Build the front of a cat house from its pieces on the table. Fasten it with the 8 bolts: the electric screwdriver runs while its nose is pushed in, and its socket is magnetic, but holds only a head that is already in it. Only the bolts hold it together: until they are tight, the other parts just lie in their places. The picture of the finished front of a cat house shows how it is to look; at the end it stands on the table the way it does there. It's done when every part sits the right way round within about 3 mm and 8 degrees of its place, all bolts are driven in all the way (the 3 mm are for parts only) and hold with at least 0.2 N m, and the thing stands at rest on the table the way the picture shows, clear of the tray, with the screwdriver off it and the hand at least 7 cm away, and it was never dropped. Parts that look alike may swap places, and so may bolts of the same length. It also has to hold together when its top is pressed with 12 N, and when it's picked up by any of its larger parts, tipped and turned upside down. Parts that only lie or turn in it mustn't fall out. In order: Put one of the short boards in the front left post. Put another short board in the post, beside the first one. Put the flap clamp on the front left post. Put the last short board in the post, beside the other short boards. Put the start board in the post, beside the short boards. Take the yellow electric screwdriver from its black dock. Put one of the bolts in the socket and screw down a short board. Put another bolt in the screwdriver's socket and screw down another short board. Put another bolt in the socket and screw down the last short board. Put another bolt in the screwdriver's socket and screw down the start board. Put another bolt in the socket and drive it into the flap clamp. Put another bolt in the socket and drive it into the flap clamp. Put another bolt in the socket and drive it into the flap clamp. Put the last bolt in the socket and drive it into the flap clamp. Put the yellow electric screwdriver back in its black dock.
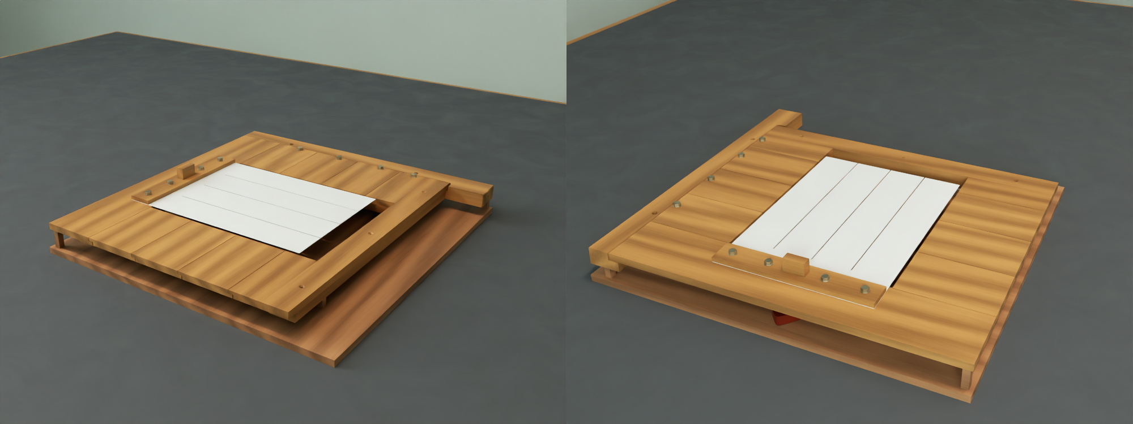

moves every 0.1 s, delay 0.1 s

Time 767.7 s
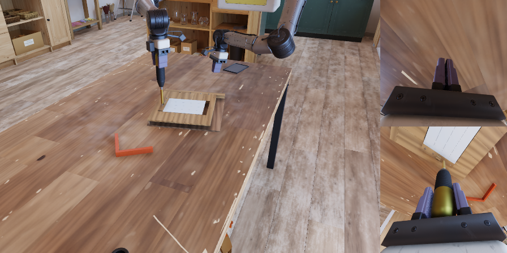C531 R469610551502600500555498416036e449557631 L533648634486599493457501590002e599594580

R503499496501499501500
R505499500
R500499503
R496499503
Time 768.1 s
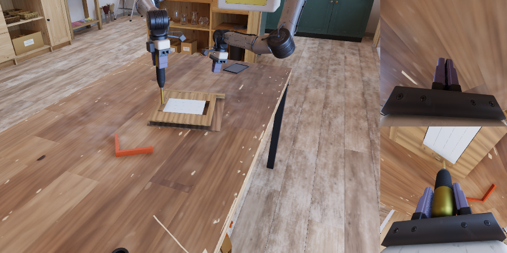C531 R470610551501600501556500417036e450557630 L533648634486599493457501590002e599594580

R496499499
R498499496
R503499498
R504498503
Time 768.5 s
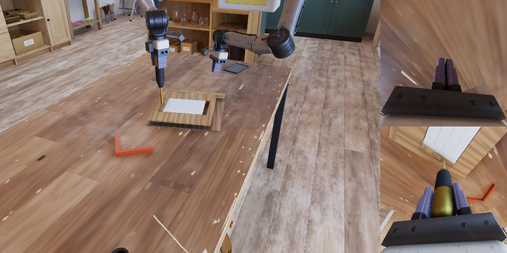C531 R469610550502600501556499417036e450557630 L533648634486599493457501590002e599594580

R500498504
R496499503
R498500500
R501500498
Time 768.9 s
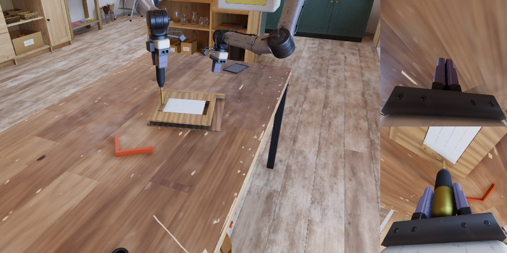C531 R469610552502600500556498417036e449557631 L533648634486599493457501590002e599594580

hold
hold
hold
hold
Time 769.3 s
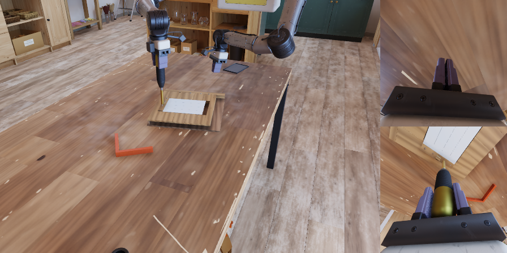C531 R469610551502600500556499417036e450557630 L533648634486599493457501590002e599594580

hold
hold
hold
hold
hold
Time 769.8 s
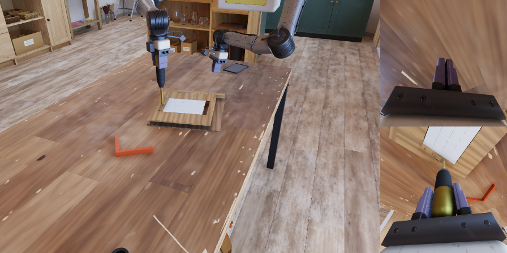C531 R469610551502600500556499417036e449557630 L533648634486599493457501590002e599594580

hold
hold
hold
hold
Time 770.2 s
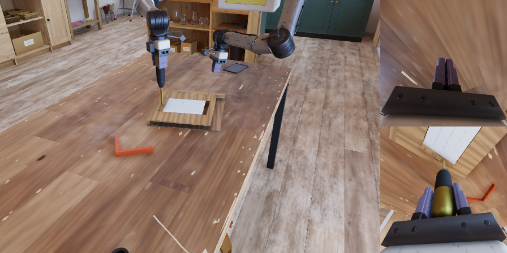C531 R469610551502600500556499417036e449557630 L533648634486599493457501590002e599594580

hold
hold
hold
hold
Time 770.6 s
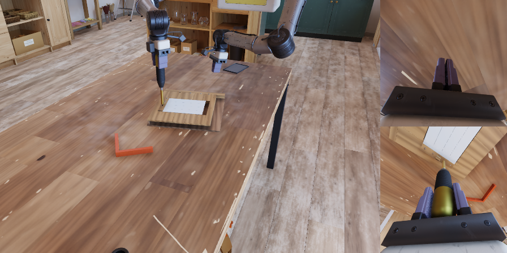C531 R469610551502600500556499417036e449557630 L533648634486599493457501590002e599594580

hold
hold
hold
hold
hold
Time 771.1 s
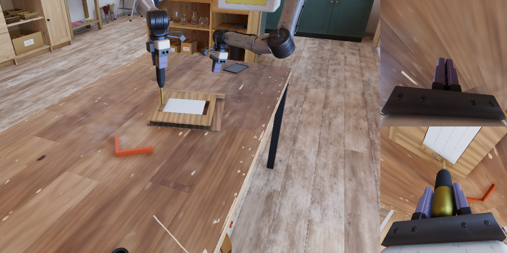C531 R469610551502600500556499417036e449557630 L533648634486599493457501590002e599594580

hold
hold
hold
hold
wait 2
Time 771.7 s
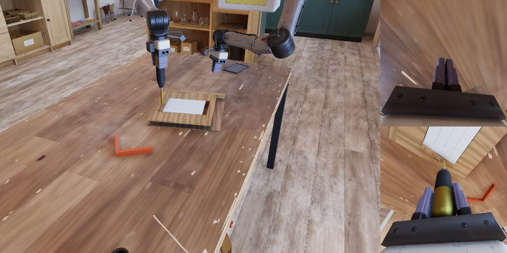C531 R469610551502600500556499417036e449557630 L533648634486599493457501590002e599594580

hold
L498499498500498500500
R500500500 L495498494501493499500
R500501500 L490496488502485497500
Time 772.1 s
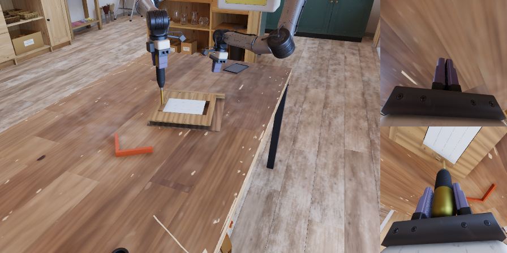C531 R469610551502600500556499417036e450557630 L533647633486599492455501589002e599595580

R499502500 L484493479504476495500
R499502500 L479491473505469494500
R499503500 L478492470506465494500e494502504
R499503500 L478494471507464495500
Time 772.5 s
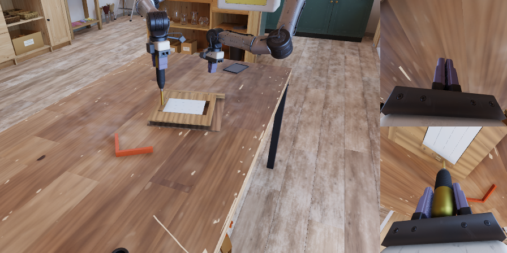C531 R469611551502600500556499417036e450558630 L525644623496600496424500565002e597596582

R500504500 L477496470507464496500
R501504501 L477497469508464497500
R500504501 L477500469508464499500e495502505
L476502468508464500500
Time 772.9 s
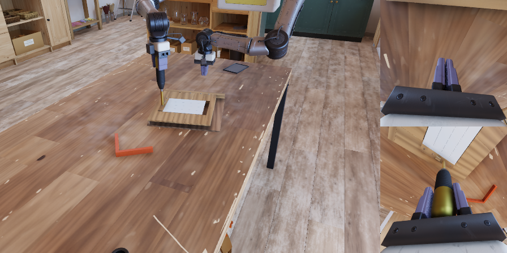C531 R469612551502600500556499417036e450558630 L515643609501600508401500515002e594597585

R500504500 L476503467508463501500
L475505467508463503500
L474507467508464504500
L473509467507465505500
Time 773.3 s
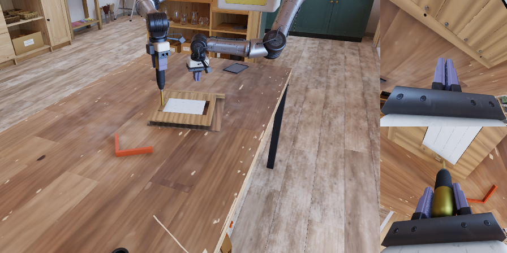C531 R469612551502600501556499417036e450558630 L504645594491598519409500459002e590599588

L474511469506465505500e489499507
R499504501 L479513473504469505500
L484513480502478505500
R500504501 L490513488501487504500
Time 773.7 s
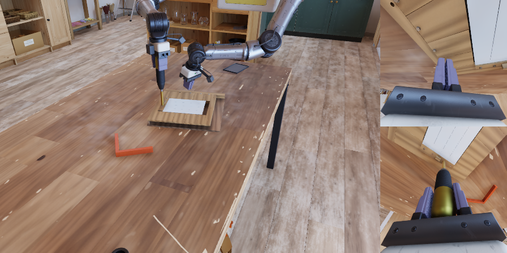C531 R469612551503600501556499417036e450558630 L494650581475595520439501421002e586599592

L494510494500494502500
R500504500 L497507498
R500504500 L499503500
hold
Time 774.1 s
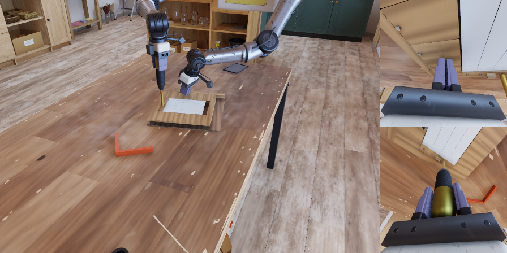C531 R469612551502600501556499417036e450558630 L492654578471594519445500416002e584599593

R501504501
hold
R500504500
hold
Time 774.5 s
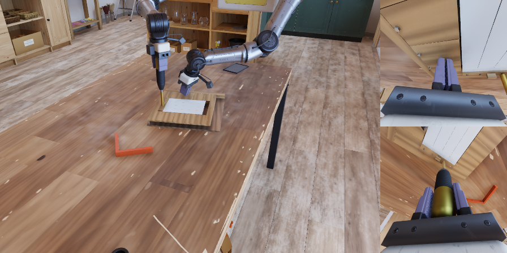C531 R469613551502600501556499417036e450558630 L492654578471594518445499416002e584599593

R500504500
hold
hold
hold
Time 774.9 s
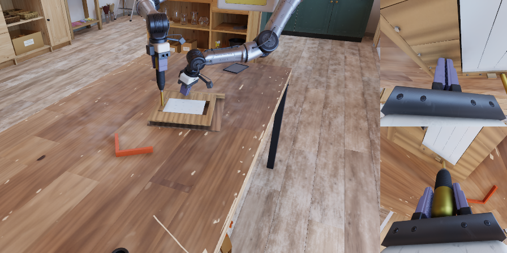C531 R469613550502600501556500417036e450558630 L492654578471594518445499416002e584599593

R500504501
hold
hold
R501504500
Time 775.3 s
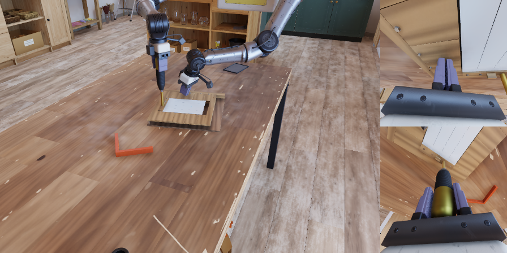C531 R469613551502600501556499417036e450558630 L492654578471594518445499416002e584599593

hold
R500504501
hold
R500504501
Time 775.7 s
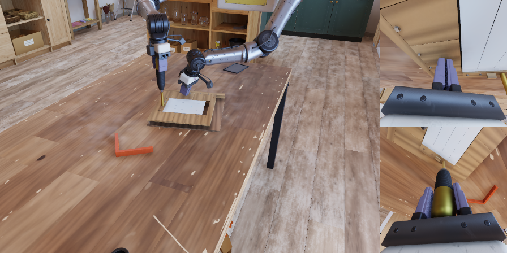C531 R469613551502600501556499417036e450558630 L492654578471594518445499416002e584599593

hold
hold
R500505500
hold
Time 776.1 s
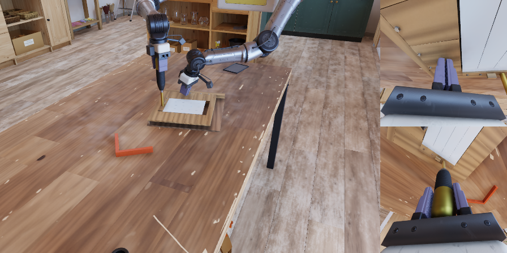C531 R469613551502600501557499417036e451558630 L492654578471594518445499416002e584599593

hold
R500504501
hold
R500505501
hold
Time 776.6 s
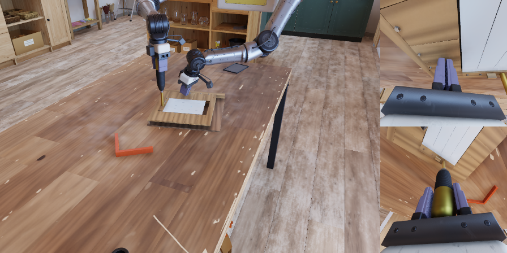C531 R469614551502600501556499417036e450559630 L492653578471594518445499416002e584599593

hold
hold
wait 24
L500502501
L500504501
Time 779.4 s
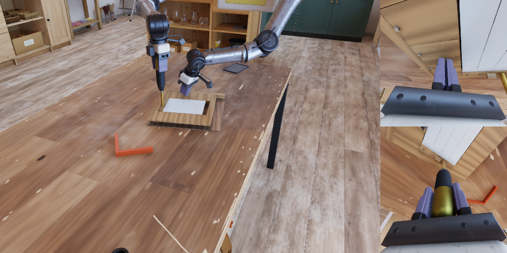C531 R469614551502600501556499417036e450559630 L492654578471594518445499416002e584599593

L500504501
L500504501
L500504501
R500504501 L500504501
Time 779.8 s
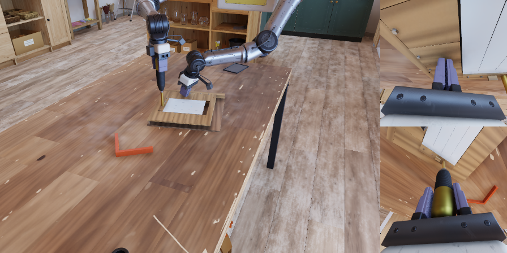C531 R469614551502600501556499417036e450559630 L492656578471594518445499416002e583599594

R500503501
R499500501 L501501500
R499497501
R499494501
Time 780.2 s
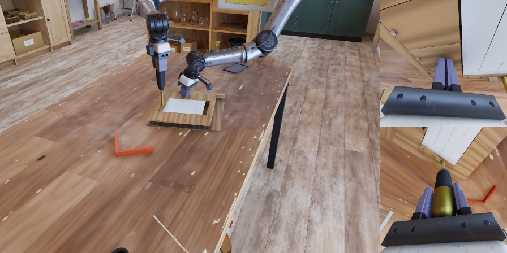C531 R469613551503600500556499417036e450558630 L492656578471594518445499416002e583599594

R499492501
R499488500
R499489500
R501493500
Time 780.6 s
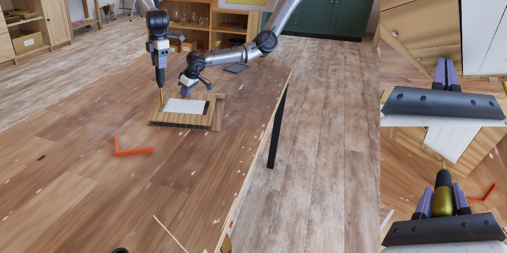C531 R469609551502600501556500417036e449556630 L492656579471594518445499416002e583599594

R501496500
hold
hold
hold
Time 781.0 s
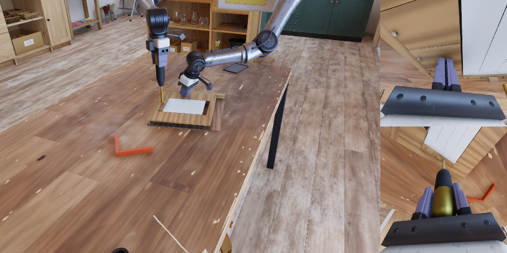C531 R469609551502600501556500417036e449556630 L492656579471594518445499416002e583599594

hold
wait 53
R500497500 L500500500
R501492500 L500496501
R506488501500498500500 L502490501501500501500
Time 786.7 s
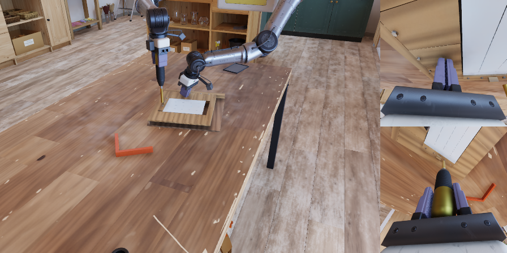C531 R469607551502600501556500417036e449556630 L492655579471594518445499416002e584599594

R516485505500494500500 L510483500503500504500
R527484509500490500500 L520481500505500508500
R537482512500487500500 L533483500508501512500e550518491
R543481513500484499500 L541484502511501516500
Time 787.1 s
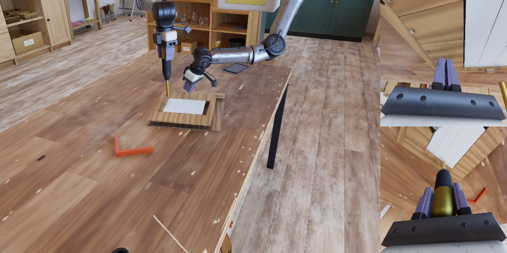C531 R480601555501600501567500425036e448553631 L500648579461588525445499417002e598605591

R546481513500483499500 L545484503513501518500
R547482514501483500500 L546485505514502519500
R546483514501483500500 L546487504514502520500
R546484514500483500500 L547489503514502520500
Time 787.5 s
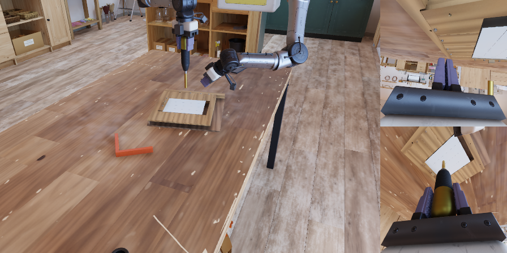C531 R500593562501600501584500445036e451551627 L520641581439568541443499418002e624613594

R546483514500483500500 L548491503514502519500
R545483515500483500500 L549493503514501519500
R545483514500483499500 L549496502515501520500
R545483514501483499500 L548499502515502520500
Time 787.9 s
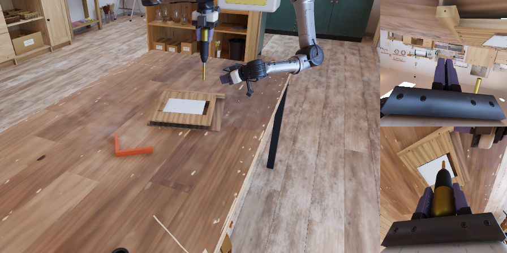C531 R520586568501600501595499468036e457549620 L542638583424538554442499419002e645618605

R546483514501483500500 L545503501514502518500
R547483514500483500500 L540504500512501516500
R547482515500483500500 L530503500509500512500
R546482515500483500500e528483480 L519502501506500508500
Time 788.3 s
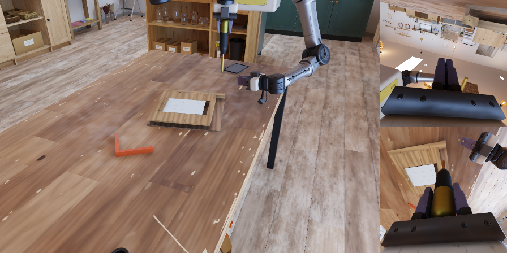C531 R541579576500600502600500494036e469545611 L559639584420509559441500419002e654619613

R546483515500483500500e529473481 L508501500
R543485515500484500500 Le501500499
R537492513500487499500e527490486
R528502510500490499500
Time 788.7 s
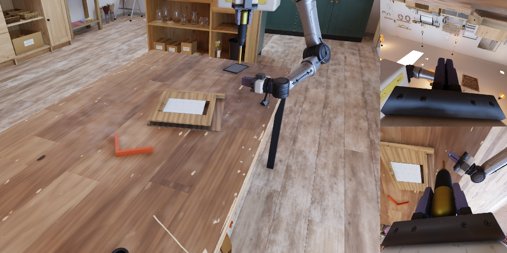C531 R560574582500600502598499518036e481538604 L561639584420506559441500420002e655620614

R515512505500494500500
R506520501
R501517500
R500510500
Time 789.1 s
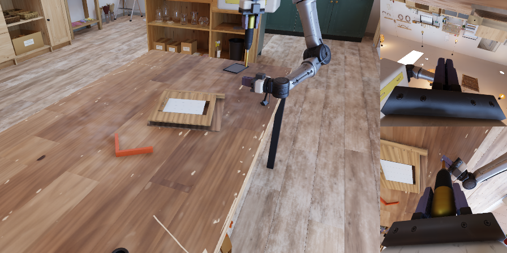C531 R564581584500600502597499523036e485541603 L561639584420506559441500420002e655620614

hold
hold
hold
hold
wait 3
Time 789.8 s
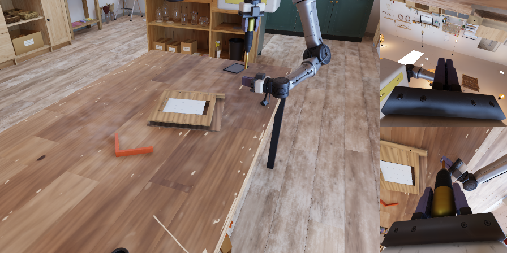C531 R564582584500600502597499523036e485542603 L561639584420506559441500419002e655620614

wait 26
R499500500
R498503499
R498507498
R497511498
R497513498
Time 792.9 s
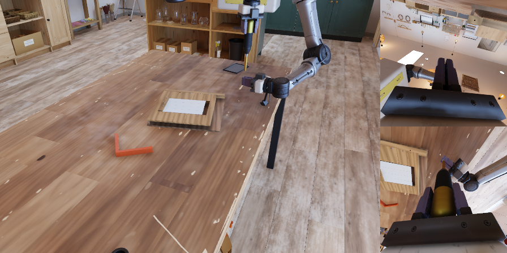C531 R563585583500600502597499523036e484544603 L561639584420506559441500419002e655620614

R498511499
R499507500
R499505500
R499504500
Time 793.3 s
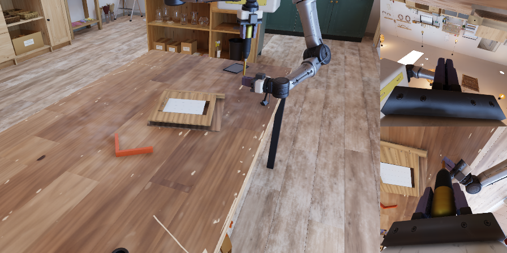C531 R562589583500600502597499523036e483546604 L561639584420506559441500419002e655620614

R500503500
R500503500
R500503500
R500503500500495500500
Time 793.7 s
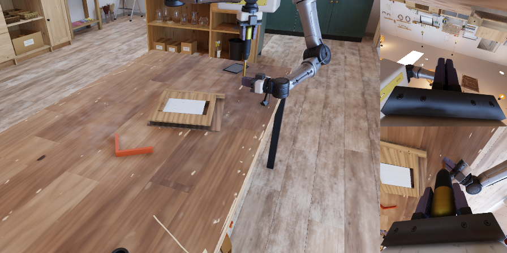C531 R562590583501600502597499523036e483547604 L561640584420506559441500419002e655620614

R500502499500476500500
R500501500500458501500
R500501500500451500500
R500501500499451500500
